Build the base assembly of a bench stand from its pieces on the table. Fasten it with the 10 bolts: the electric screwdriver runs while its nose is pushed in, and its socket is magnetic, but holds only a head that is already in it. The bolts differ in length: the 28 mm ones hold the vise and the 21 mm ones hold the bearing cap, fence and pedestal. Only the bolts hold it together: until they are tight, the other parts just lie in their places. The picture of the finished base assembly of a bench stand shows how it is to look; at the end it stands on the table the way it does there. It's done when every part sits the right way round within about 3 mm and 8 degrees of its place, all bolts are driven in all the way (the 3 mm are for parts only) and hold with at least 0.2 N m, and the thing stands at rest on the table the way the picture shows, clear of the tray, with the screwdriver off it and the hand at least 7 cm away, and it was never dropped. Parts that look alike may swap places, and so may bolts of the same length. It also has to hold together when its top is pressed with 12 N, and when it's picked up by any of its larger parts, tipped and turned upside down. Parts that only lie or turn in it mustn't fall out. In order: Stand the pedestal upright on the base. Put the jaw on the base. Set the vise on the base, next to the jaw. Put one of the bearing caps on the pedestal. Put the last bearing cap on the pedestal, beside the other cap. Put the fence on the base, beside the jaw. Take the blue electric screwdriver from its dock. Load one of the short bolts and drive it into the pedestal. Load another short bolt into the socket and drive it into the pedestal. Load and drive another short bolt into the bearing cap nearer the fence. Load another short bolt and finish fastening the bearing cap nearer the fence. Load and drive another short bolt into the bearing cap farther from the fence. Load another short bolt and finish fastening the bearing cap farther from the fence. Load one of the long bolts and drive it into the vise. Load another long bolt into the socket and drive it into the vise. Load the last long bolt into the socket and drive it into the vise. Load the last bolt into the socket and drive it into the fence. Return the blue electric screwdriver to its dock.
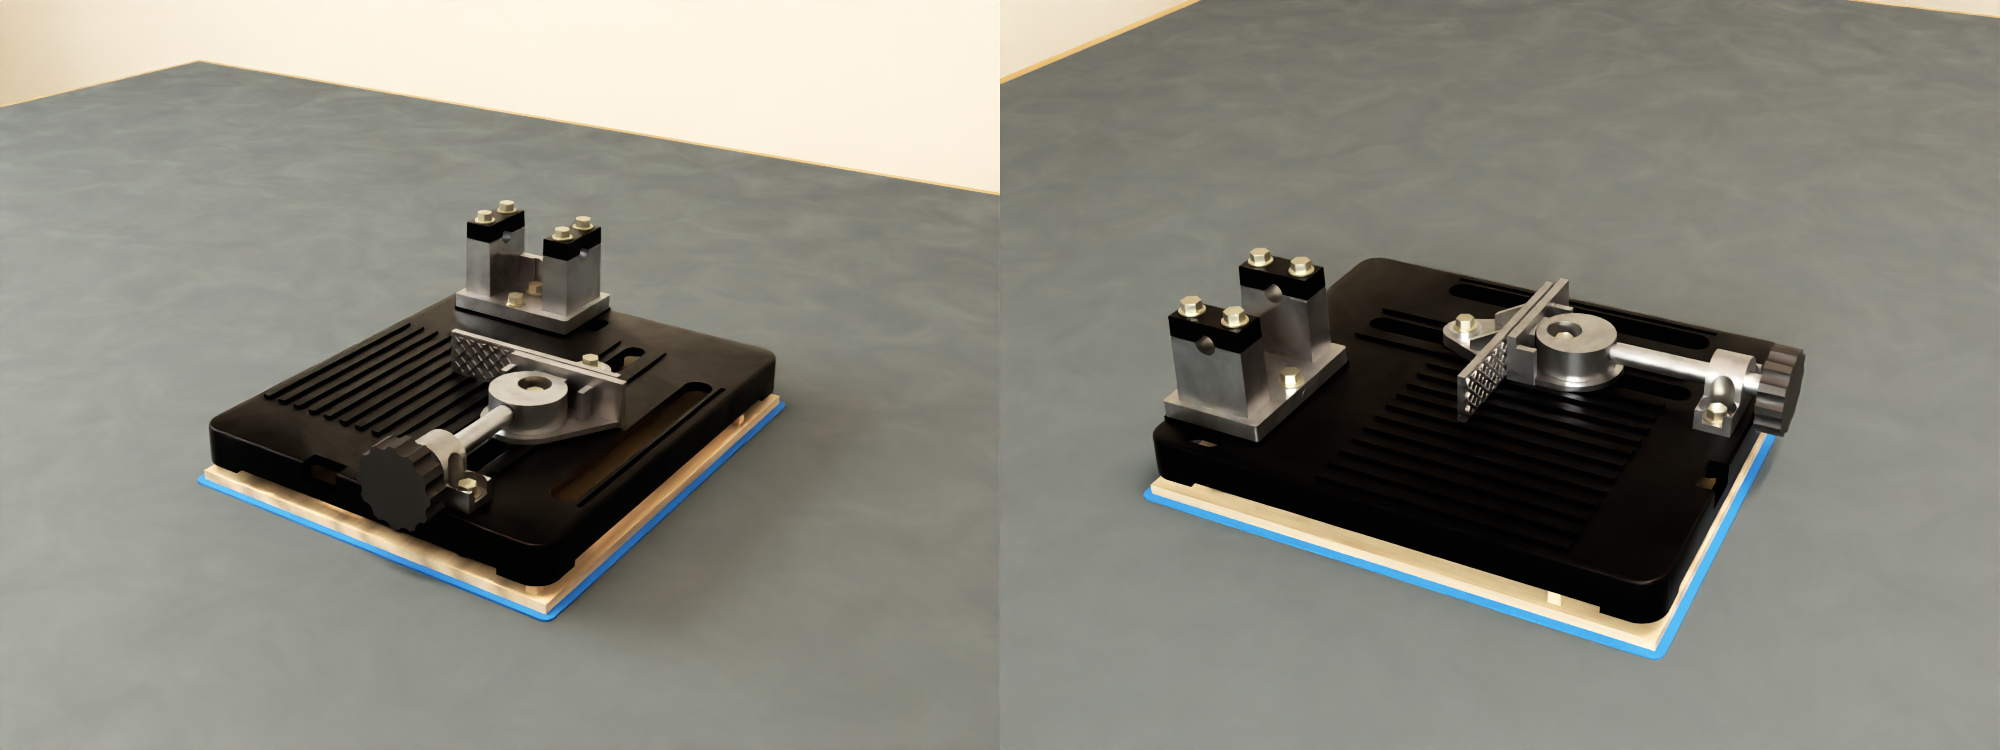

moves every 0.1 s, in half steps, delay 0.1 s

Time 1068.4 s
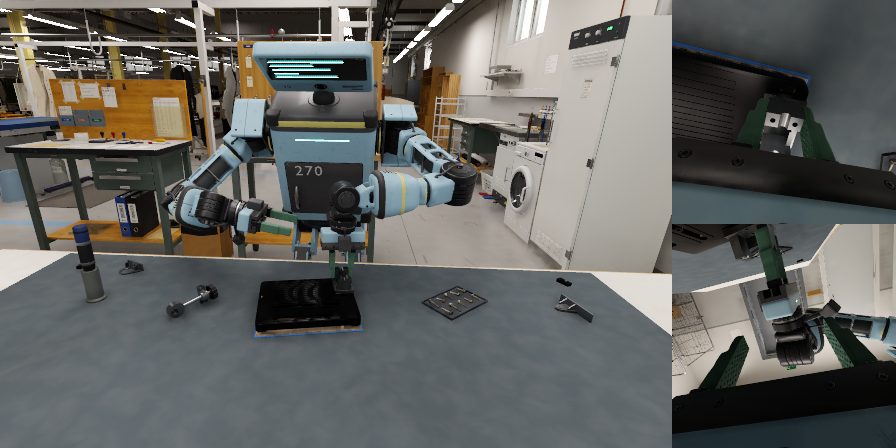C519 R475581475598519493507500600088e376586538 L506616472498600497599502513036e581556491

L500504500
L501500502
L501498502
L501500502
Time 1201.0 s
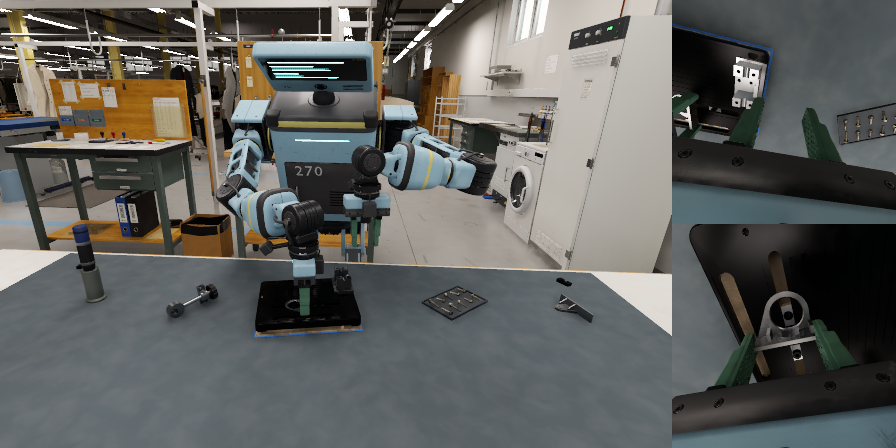C519 R483619441500600500488500599070e434569499 L521593471500600498599500512045e593550494

hold
R500496500
R500482500
R496462501
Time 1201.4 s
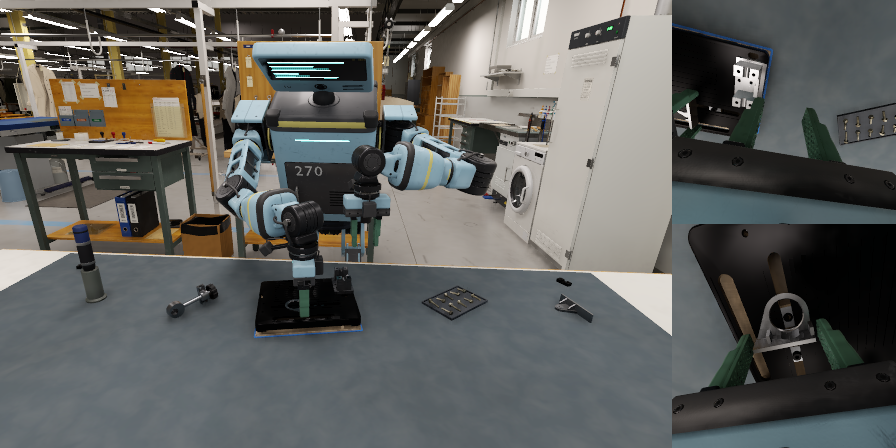C519 R483619441500600500488500599072e434569499 L521593471500600498599500512045e593550494

R487442504501494502500
R468434510499486503500
R440444517497478503500
R418462520496472506466e408488502
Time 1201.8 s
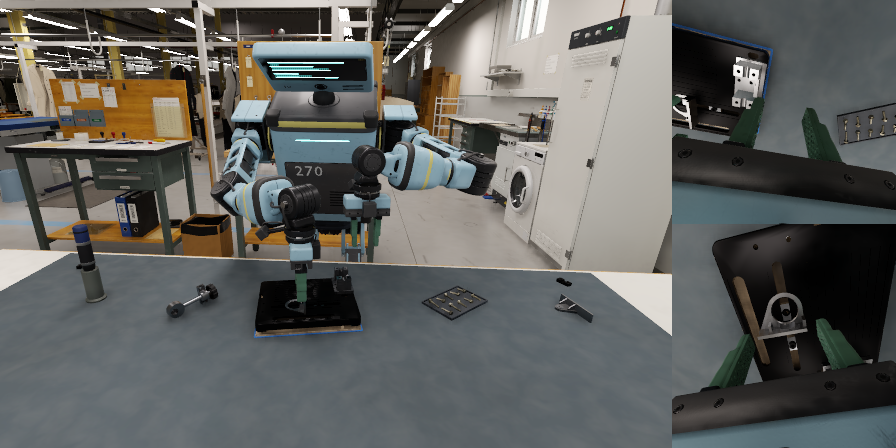C519 R480608442499600499483501599072e429566498 L521593471500600498599500512045e593550494

R407478523496470508500e390470504
R404486527498470507500e386464511
R402496529500470506500
R402500529500470506500e405492532
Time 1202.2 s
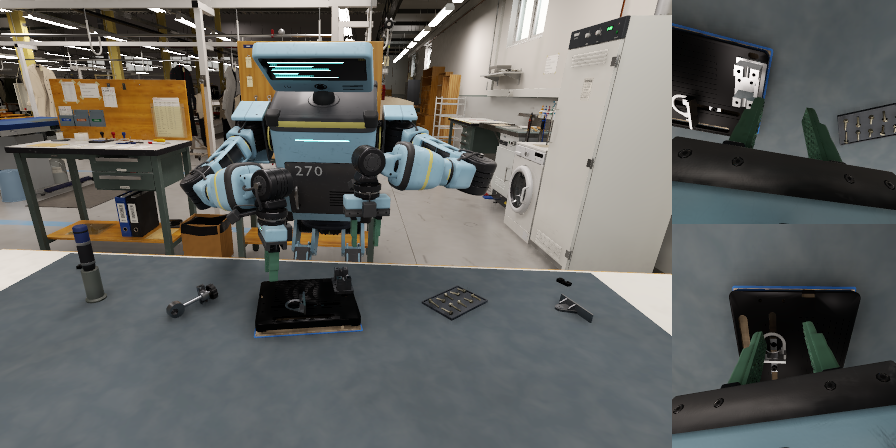C519 R461602447495600495463503593038e407562500 L521593471500600498599500512045e593550494

R402508529498470507500
R403514525498470507500
R405520524498470507500
R409526523498472507500
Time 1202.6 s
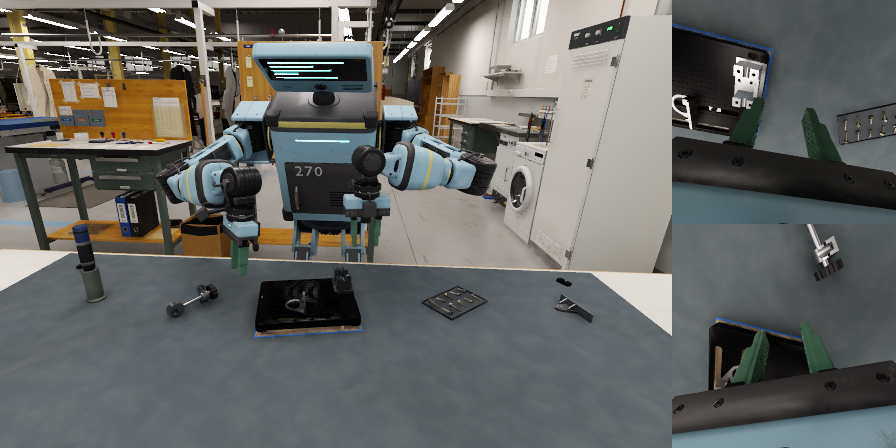C519 R440603453492599492443502582038e388561508 L521593471500600498599500512045e593550494

R418536518498474507500e439496547
R431542514500478506500
R454536506499484504500
R473526502499490503500
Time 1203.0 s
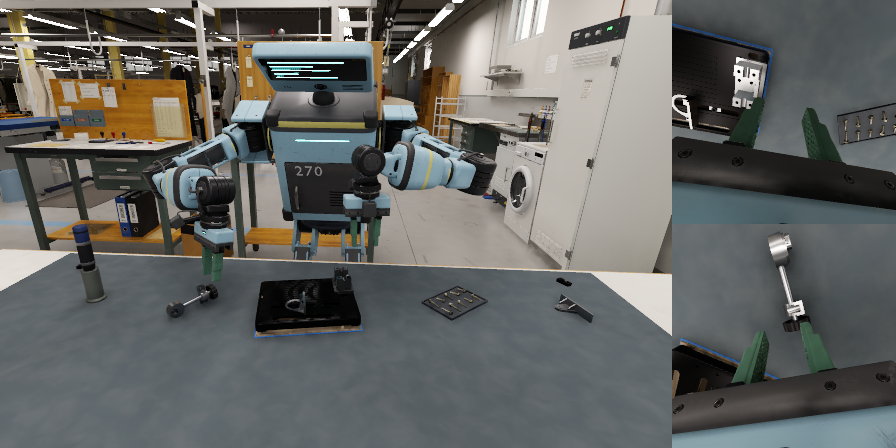C519 R422610457489599488428500569038e375561518 L521593471500600498599500512045e593550494

R490514501501496502500
hold
R500500500
hold
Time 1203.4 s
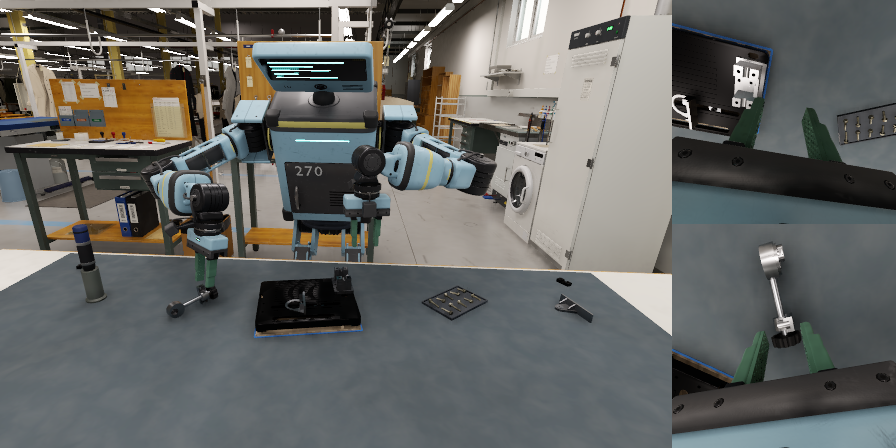C519 R419614457488599488425499566038e373562520 L521593471500600498599500512045e593550494

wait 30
R499504498
R499518496
R496534495
R496542495
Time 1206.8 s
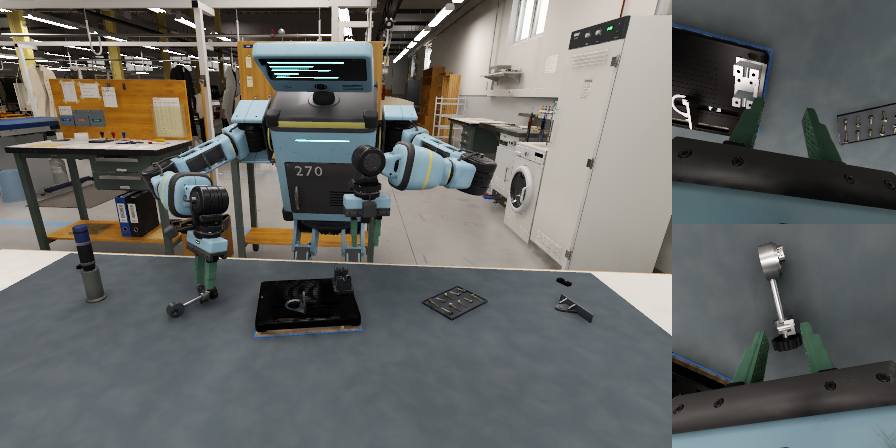C519 R419616457488599488425499566038e373562520 L521593471500600498599500512045e593550494

R496540495
R497526497
R497514499498500501462
hold
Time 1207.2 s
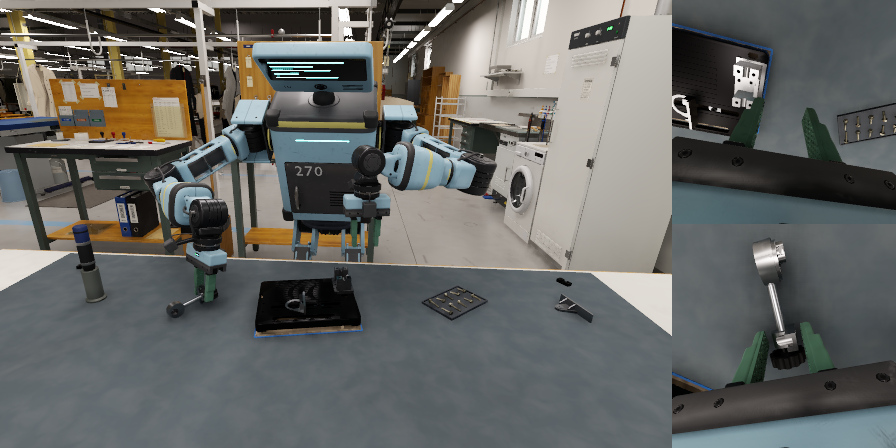C519 R418623456488599488425499566038e374565520 L521593471500600498599500512045e593550494

hold
hold
R500496500
R500480500
R499464498
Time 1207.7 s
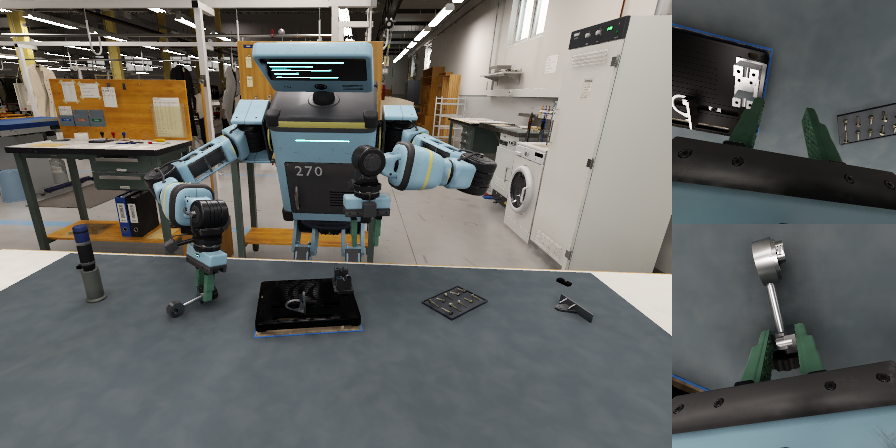C519 R418624456488598487425499566026e374566521 L521593471500600498599500512045e593550494

R499458498
R500464500
R500478500
R500492500
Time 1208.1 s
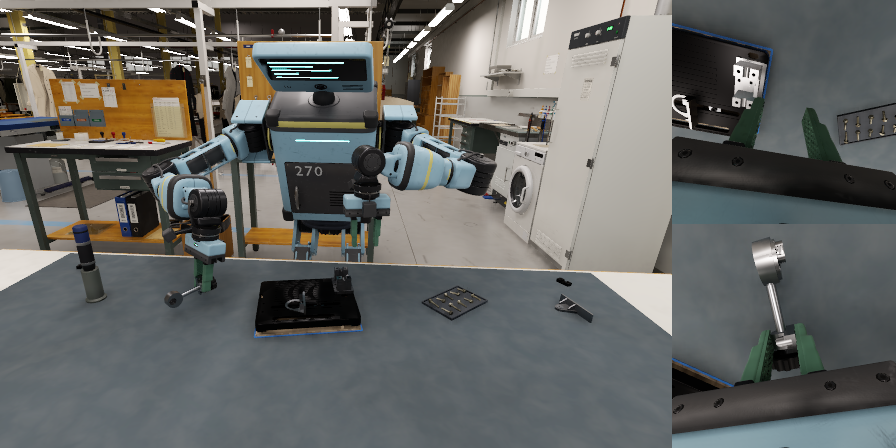C519 R418616456488598487425499566026e373563520 L521593471500600498599500512045e593550494

hold
hold
Re523562514
hold
